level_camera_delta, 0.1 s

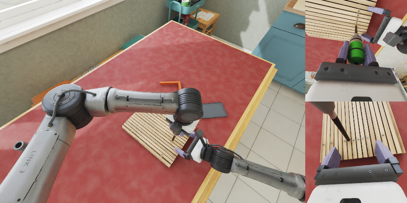R 149 635 175, -66 53 53, 63 0 78, 94. L 100 489 188, 0 100 0, 78 0 -63, 37. Base. Head 0 58. Camera 683, 0 84 54, 100 0 0

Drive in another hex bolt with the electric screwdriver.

R500501499500500500500 L500505500500500500490 B500500500 E499500
